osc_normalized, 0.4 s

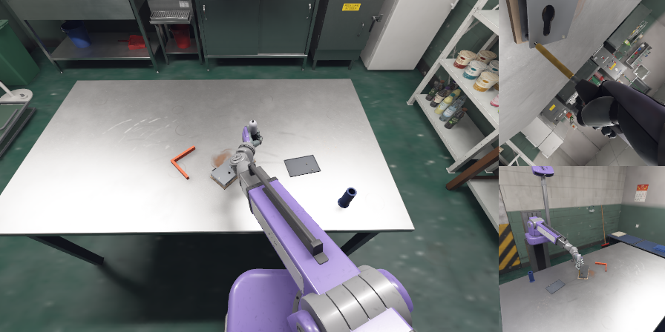R 716 124 161, 62 -78 -9, 76 62 -18, 0, tips 36 65 101, 19 32 74, 5 29 74, -8 26 69, -20 27 69. Base. Head 1 55. Camera 28 173 894, 57 1 -82, 2 -100 0

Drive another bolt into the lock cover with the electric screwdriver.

[0.004, -0.007, -0.021, 0.000, 0.000, 0.000, 1.00, 0.000, 0.000, 0.000, 0.000, 0.000, 0.000, 0.000, 0.000, 0.000, -0.010, 0.000, 0.000, 0.000, 0.000, 0.000, 0.000, 0.000, 0.000, 0.000, 0.000]
